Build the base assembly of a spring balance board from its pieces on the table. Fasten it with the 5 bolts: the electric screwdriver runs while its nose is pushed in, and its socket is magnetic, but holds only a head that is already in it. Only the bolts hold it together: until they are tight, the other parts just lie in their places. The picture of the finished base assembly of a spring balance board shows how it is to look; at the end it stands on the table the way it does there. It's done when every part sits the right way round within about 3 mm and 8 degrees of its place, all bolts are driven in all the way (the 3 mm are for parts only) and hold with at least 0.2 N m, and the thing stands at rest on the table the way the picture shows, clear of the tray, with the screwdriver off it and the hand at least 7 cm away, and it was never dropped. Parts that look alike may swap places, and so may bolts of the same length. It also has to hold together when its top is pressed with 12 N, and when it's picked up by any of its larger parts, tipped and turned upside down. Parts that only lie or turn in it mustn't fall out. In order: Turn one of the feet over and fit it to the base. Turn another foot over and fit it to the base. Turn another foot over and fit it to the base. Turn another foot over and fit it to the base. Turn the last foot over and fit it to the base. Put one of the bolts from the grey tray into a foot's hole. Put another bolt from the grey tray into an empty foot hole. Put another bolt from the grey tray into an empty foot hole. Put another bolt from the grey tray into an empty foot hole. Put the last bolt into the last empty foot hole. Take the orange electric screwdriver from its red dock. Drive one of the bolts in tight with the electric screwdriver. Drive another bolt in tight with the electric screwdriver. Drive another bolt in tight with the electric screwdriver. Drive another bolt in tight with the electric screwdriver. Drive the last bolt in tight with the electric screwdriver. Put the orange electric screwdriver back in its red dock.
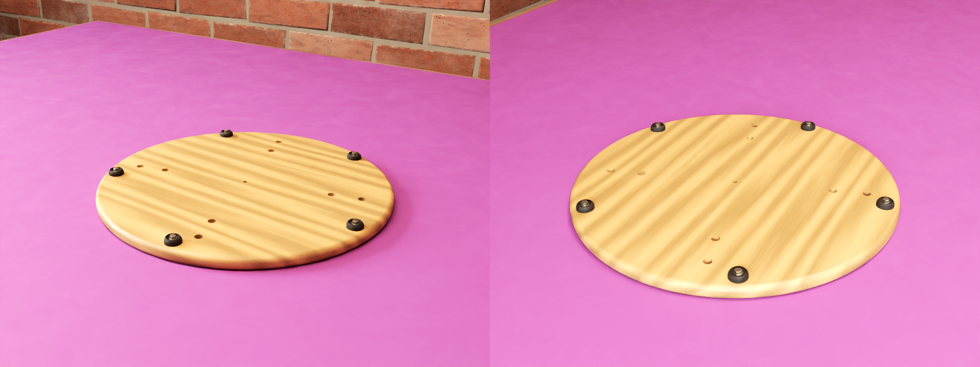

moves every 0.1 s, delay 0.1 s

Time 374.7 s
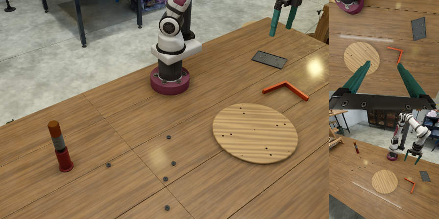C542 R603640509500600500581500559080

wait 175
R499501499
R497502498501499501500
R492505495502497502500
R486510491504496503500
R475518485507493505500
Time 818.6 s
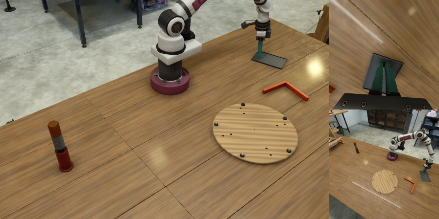C542 R616714584510599497532500595006

R498483484502493505500
R497482471502488509500
R497484464502486512500
R497488463501485513500
R496490463500485513500
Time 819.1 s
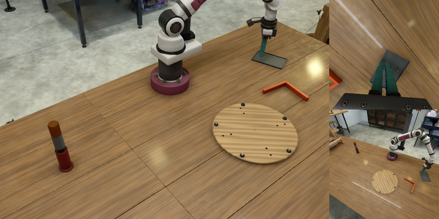C542 R615705571496600502515499599006

R495491462500485513500
R495492462499485513500
R496494462498485513500
R496495462497484513500
R497495463497484513500
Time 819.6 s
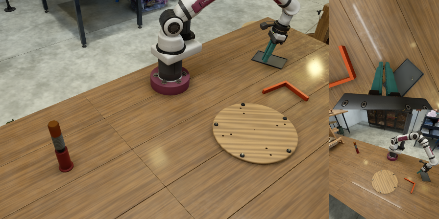C542 R612701554476597499490499600006

R497496463496485512500
R497497462495485512500
R497497462494484512500
R497497462494484512500
R497498463493485511500
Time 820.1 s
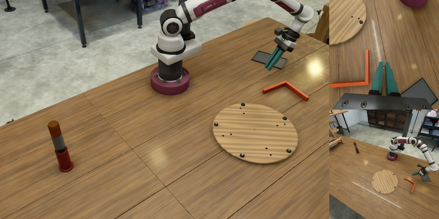C542 R611698534457589484463499593006

R498498463493485511500
R498498464492484511500
R498498465491484510500
R498499465491484510500
R498499465490484510500
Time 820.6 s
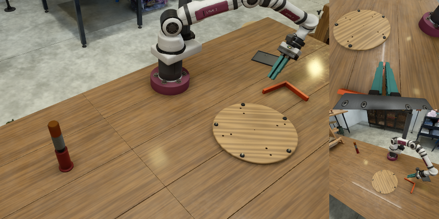C542 R609697515448576461439499579006

R498500465490484509500
R497501464489484508500
R497502464489485507500
R498502465489485507500
R498503466488484506500
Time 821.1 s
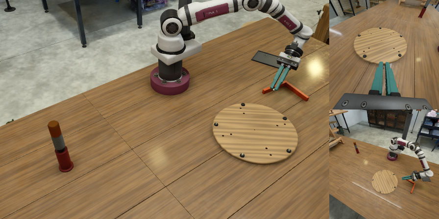C542 R607697496451559436420499560006

R498504467488484506500
R498505467488484505500
R497508468488484505500
R497511472489486504500
R498513478491489502500
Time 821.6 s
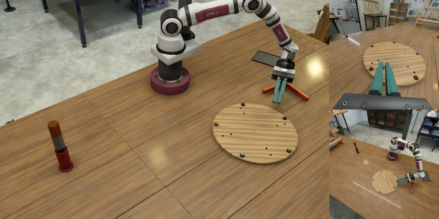C542 R606700479467538414407500535006

R499512486494492501500
R500508493
R500504498
hold
hold
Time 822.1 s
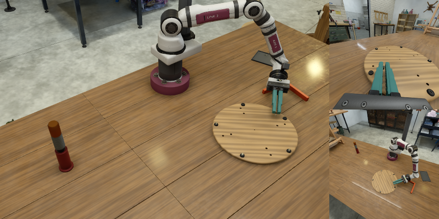C542 R605704472476530407403500525006

hold
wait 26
R501500499
R502500499
R505500500
R513502500
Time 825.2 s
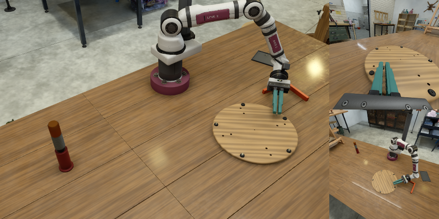C542 R606705472477530407403500525006

R520503499
R520504498
R515504498
R509505499
R504505500
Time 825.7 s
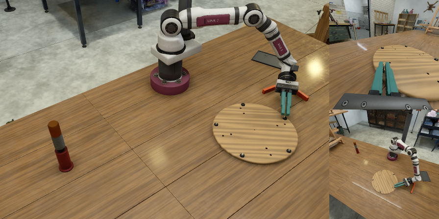C542 R614706471476530408403500525006

hold
R501502501
hold
hold
hold
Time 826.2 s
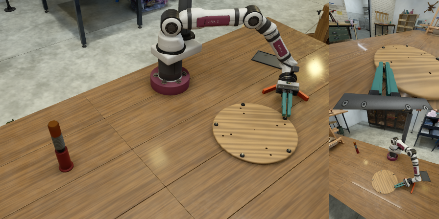C542 R615707471476529407403500525006

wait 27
R500501501
R500501502
hold
R500502502
hold
hold
hold
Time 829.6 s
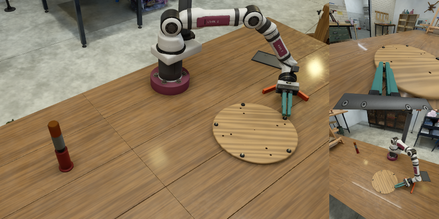C542 R615707472477529407403500524006

R500501500
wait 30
R499501500
hold
hold
hold
hold
hold
hold
R500501500
hold
hold
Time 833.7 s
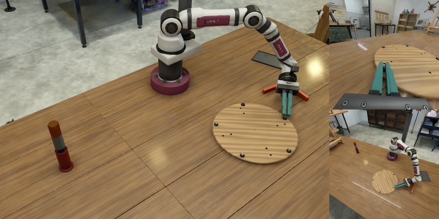C542 R615707472477529407403500524006

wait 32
R500501499
hold
R500501500
hold
hold
hold
hold
hold
hold
hold
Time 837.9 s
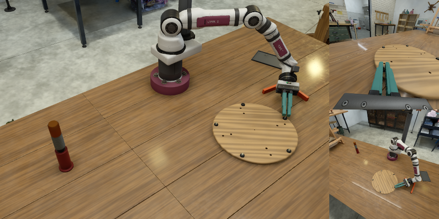C542 R615707472477529407403500525006

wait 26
R499501500
R498501500
hold
R498500500
hold
hold
R500501500
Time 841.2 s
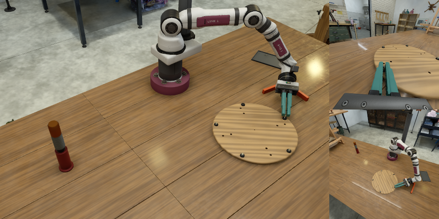C542 R615707472477530407403500524006

hold
R500501500
R500501500
hold
hold
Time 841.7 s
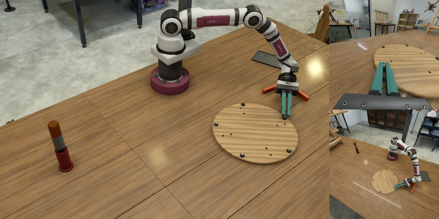C542 R615707472477530407403500525006

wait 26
R500501500
R500502500
R500503500
hold
R500502500
hold
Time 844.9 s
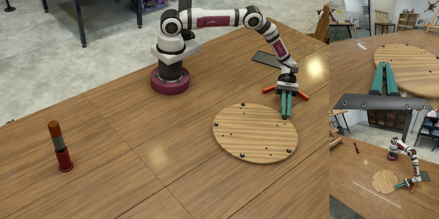C542 R615708472476530407403500525006

hold
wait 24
R500500500500500500508
hold
hold
hold
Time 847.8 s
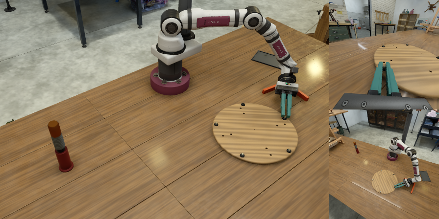C542 R615709472477529407403500524014

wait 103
R500499500
R501496502501499500500
R503491505502498499500
R507488511504495499500
R512486521508491499500
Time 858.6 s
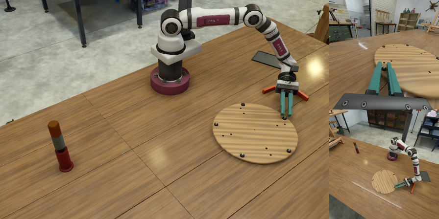C542 R615707473478531407403500523014

R515486529511488499500
R516487533513487499500
R516490535513486500500
R516493535513486500500
R515495534514486501500
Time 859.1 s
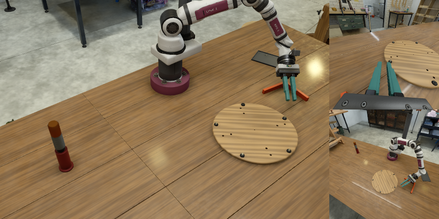C542 R623700487499548412400500501014

R514496534514486502500
R513497536513486502500
R512498537513486503500
R511498537513485504512
R510498538513485504500
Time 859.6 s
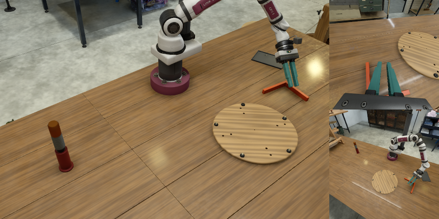C542 R630698506518568428403499475014

R508499539513486505500
R507499539513486506500
R505499538512485506500
R504500539512485506500
R503501540511485507500
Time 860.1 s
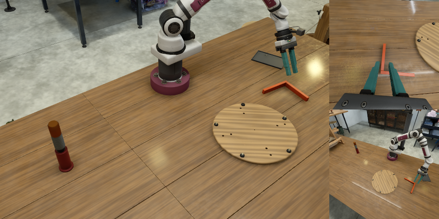C542 R635697526527583451413499450026

R502501539511485508500
R501503539511485509500
R500503540510486509500
R498503540510486509500
R497504539509485510500
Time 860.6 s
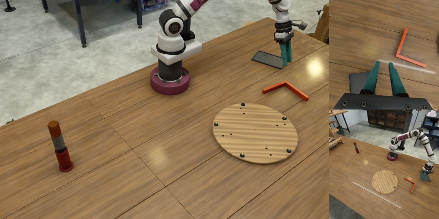C542 R636698547524594475429499429026

R495506539509485511500
R493507540508485511500
R493508540508485511500
R492509539507485512500
R490511538506485512500
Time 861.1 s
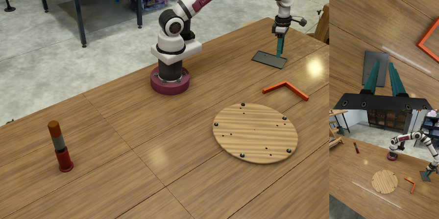C542 R633701568509599493451499413026

R489515537506486512500
R489517533505487511500
R492516522504491507500
R495513512502495504500
R499508505
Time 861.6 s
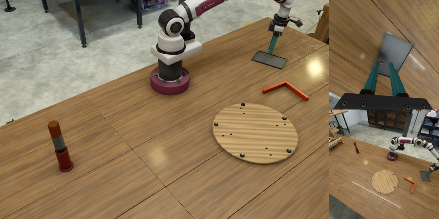C542 R629709585491600502472499404026

hold
R500501500
hold
hold
hold
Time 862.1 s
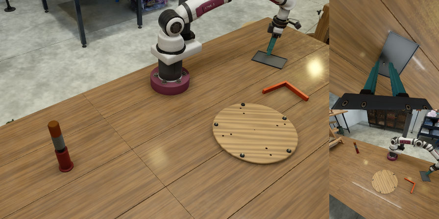C542 R628711586489599502474499404026

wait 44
R500500500500500500485
R499501501
R498501501500501500500
R497502501500502500500
R497503500501502500500
R498504500500502500500
R499504500
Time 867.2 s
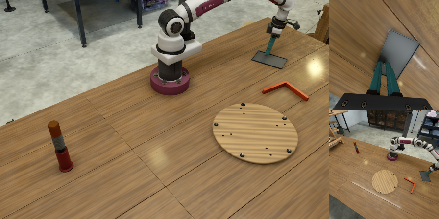C542 R627712587489599503472500404011

R499506500500501500500
R500506500
R500505500
R500503500
R500502500
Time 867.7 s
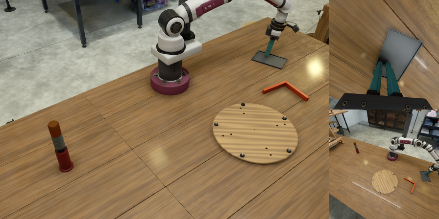C542 R627714587489599503470500405011

hold
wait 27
R500500501500500500497
hold
R500500500
R500500500500500500497
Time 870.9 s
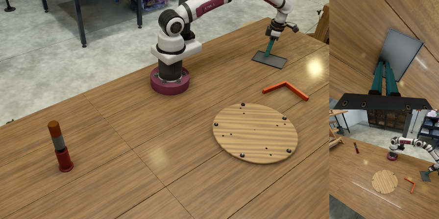C542 R627715587489599503470500405007

hold
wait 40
R500499499
R501498498500501500500
R503496494500505500500
R506495488500509500500
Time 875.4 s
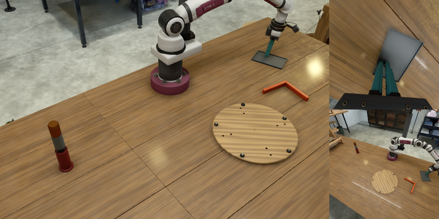C542 R627714586490599503470500405006

R509495482500514500500
R511495478500518500500
R512497476500519500500
R512500476500519500500
R512503477499518500500
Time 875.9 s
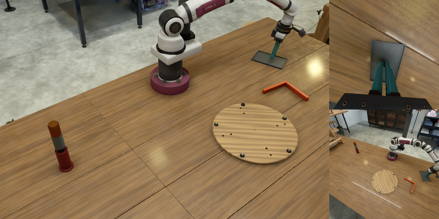C542 R632712577491599506446500416006

R510504480499516500500
R507505486500511500500
R504505492500506500500
R502504496
hold
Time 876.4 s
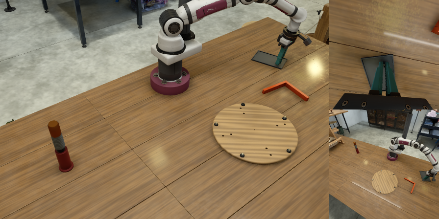C542 R636714567492599508427500432006

hold
R500500501500501500500
hold
R500500500500500500500
hold
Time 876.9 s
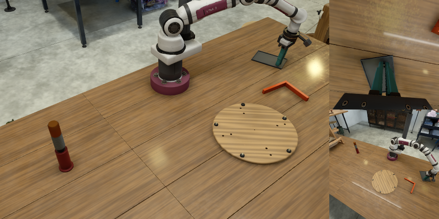C542 R636715567492599508426500432006

hold
hold
hold
R499500500500500500508
hold
R500500500
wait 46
R500499500
R500498500500500500512
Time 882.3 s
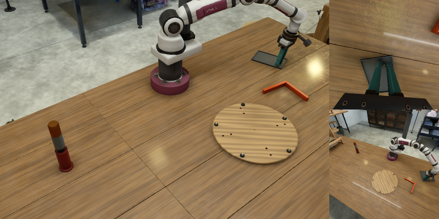C542 R636715567492599508426500432014

R501495499500497500500
R503492498500494500500
R505492496500491500500
R506494495500489500500
R505496496500491500500
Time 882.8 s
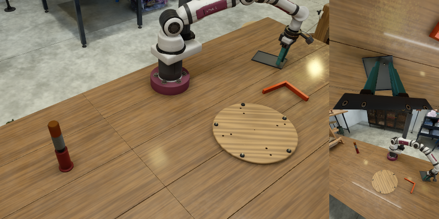C542 R637712566492599507432500427026

R503497497500494500500
hold
hold
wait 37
R500500500500500500486
R500501501
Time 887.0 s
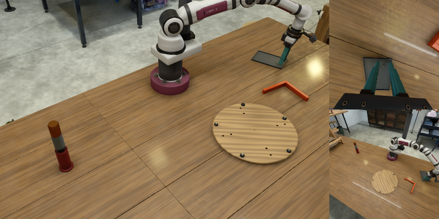C542 R639710565491599507439500421026

hold
R499501501500499500500
R498502502
R497503503500499500500
R498504502500499500500
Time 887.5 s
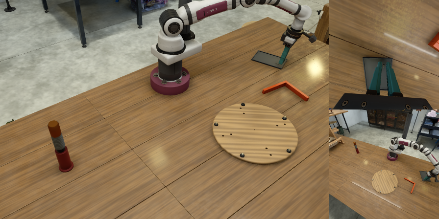C542 R638711566491599506440500420012

R499505501
R499505501
R499505500
R500504500
R500503500
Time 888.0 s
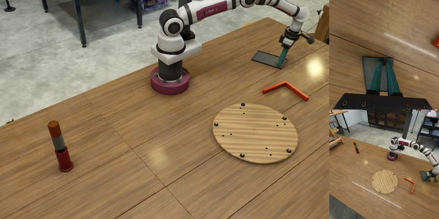C542 R637714566491599506441500419012

R500502500
R500502500
hold
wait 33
R500500500500500500497
hold
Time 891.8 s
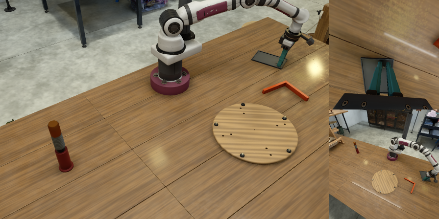C542 R637715566491599506441500419012

hold
hold
R500500500500500500497
hold
hold
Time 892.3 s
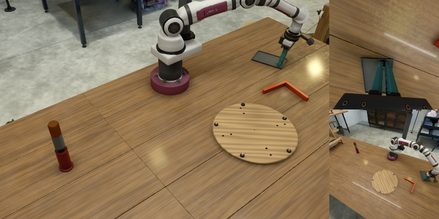C542 R637715566491599506441500419006

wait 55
R500499500
R500497500
R500492497499501499500
R499488491498503497500
R497487483496506495500
R496488477494508493500
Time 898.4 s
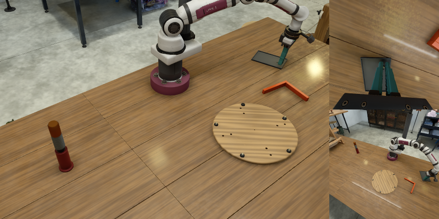C542 R637710562496600504437500422006

R494489471492510492500
R492489467491511491500
R490490465490512491500
R489492464489512491500
R488493464488513491500
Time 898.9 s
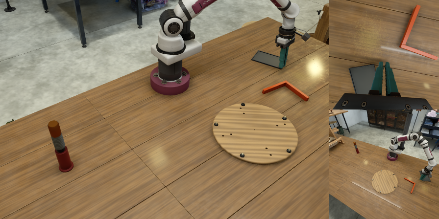C542 R633705547510599489424501435006

R487493466487513492500
R485494467487513493500
R484494468486513493500
R484494469486513493500
R483495470485513494500
